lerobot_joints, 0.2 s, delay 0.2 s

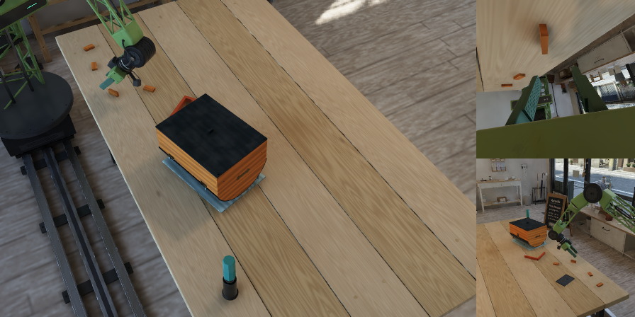R joints -6 56 88 -14 80 -12, 805 13 72, -63 -31 -71, 44 -90 0, 56. Torso joints 617. Base. Camera 2119 -800 1368, -40 49 -77, 78 62 -1
{"j1.pos": -5.6, "j2.pos": 55.6, "j3.pos": 88.3, "j4.pos": -13.9, "j5.pos": 79.5, "j6.pos": -12.2, "grip.pos": 54, "t1.pos": 617.2, "forward.pos": 0.0, "left.pos": 0.0, "turn_left.pos": 0.0}

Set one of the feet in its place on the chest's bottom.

{"j1.pos": -8.7, "j2.pos": 54.5, "j3.pos": 92.1, "j4.pos": -24.5, "j5.pos": 74.2, "j6.pos": -19.5, "grip.pos": 54, "t1.pos": 617.2, "forward.pos": 0.1, "left.pos": -0.1, "turn_left.pos": 0.0}
